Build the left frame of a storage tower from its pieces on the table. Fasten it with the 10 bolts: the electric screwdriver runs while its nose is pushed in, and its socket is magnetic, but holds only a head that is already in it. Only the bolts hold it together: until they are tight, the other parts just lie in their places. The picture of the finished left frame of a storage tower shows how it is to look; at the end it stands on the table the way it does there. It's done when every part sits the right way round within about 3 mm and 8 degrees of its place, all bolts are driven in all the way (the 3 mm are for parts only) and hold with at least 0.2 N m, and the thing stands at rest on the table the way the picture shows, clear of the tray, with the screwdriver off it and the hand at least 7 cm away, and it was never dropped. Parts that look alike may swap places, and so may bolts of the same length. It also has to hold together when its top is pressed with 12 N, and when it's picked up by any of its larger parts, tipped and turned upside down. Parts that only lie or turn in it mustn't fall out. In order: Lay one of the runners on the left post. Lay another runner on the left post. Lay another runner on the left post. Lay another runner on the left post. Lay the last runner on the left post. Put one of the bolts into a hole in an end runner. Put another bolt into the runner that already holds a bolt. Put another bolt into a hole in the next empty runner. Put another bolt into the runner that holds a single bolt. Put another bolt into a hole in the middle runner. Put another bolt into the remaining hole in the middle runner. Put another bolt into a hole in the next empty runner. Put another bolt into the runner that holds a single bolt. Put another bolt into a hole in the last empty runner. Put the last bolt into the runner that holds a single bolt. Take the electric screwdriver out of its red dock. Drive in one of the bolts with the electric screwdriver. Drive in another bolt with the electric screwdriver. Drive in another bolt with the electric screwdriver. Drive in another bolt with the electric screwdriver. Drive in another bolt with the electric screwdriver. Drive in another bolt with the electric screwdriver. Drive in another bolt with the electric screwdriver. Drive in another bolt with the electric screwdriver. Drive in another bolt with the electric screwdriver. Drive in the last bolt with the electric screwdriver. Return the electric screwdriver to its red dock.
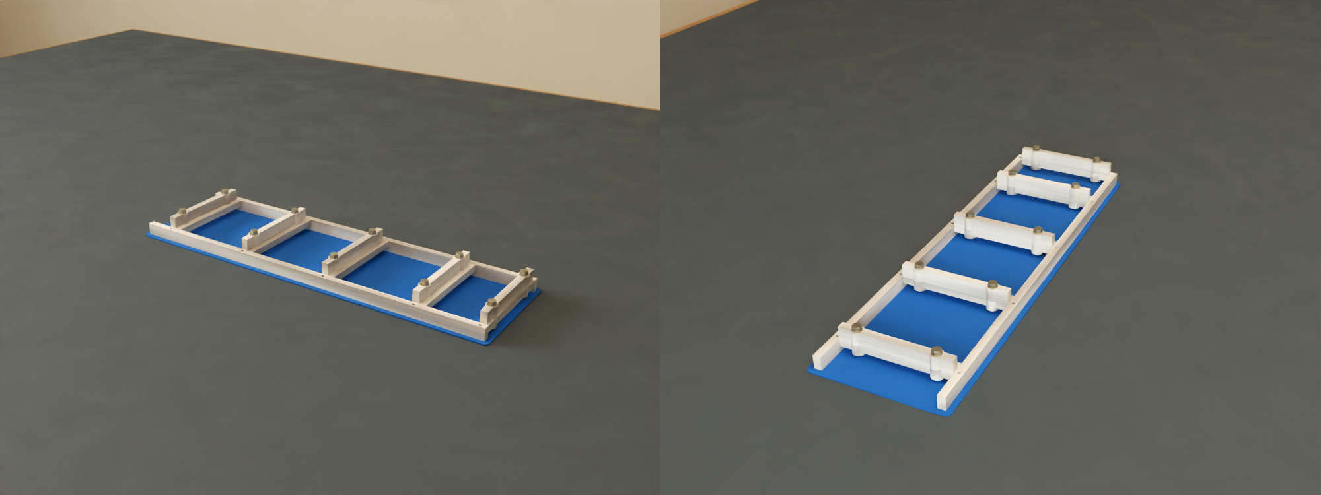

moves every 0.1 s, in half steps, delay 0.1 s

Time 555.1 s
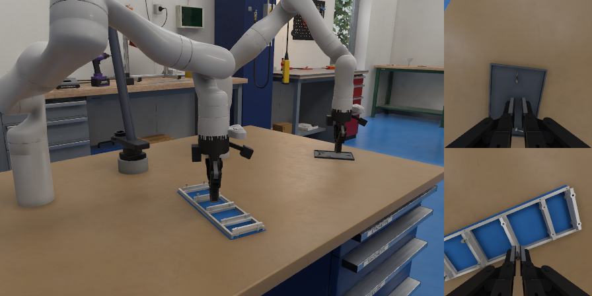C515 R498589464500600497510497401006e442490413 L615593596499600500489500401010e568455619

R499506501
R500506500
R499506499
hold
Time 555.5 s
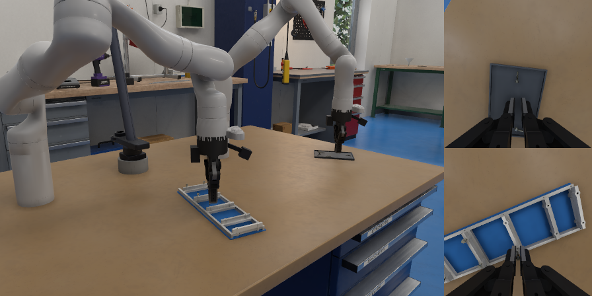C515 R498590465500600496510496401006e443490414 L615593596499600500489500401010e568455619

R499504499
R501502499
hold
hold
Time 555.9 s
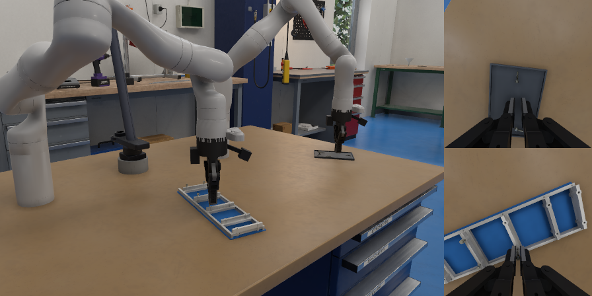C515 R498591465500600496510496401006e443490414 L615593596499600500489500401010e568455619

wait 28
R500502500
R500504500
R500506500
R500506500
